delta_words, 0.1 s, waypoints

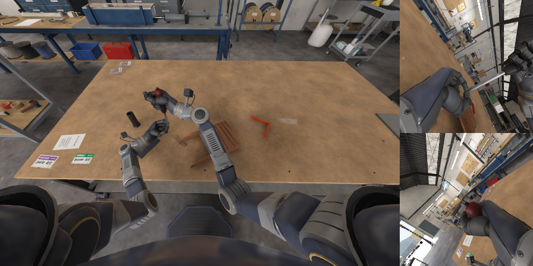R -222 354 399, -97 -1 -23, -23 -6 97, 0, tips 35 65 102, 20 39 67, 5 37 67, -9 33 63, -22 31 60. L -152 536 415, 98 -20 0, 0 0 -100, 0, tips 18 -40 107, 20 -52 108, 6 -45 63, -10 -43 56, -22 -42 51. Base. Head 0 55. Camera 699, 0 82 57, 100 0 0

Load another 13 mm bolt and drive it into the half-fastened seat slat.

R left 1 up 2 near 1 tipaway 1t499502498i501507489m499506491r499509492l500511488 L down 20 tipaway 0t500496498i500504497m500500501r500500501l501500500 B500500500 E498501
